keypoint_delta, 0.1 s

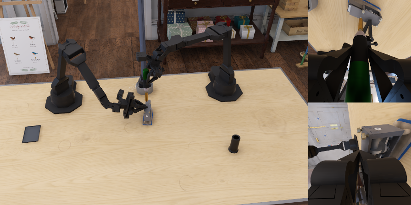R -50 1064 1228, 94 26 23, -26 97 -5, 0. L -43 922 1259, -46 88 -11, 25 0 -97, 31. Camera 1152, 0 64 76, 100 0 0

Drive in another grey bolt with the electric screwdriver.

R500500500 L513491498498500504499500494
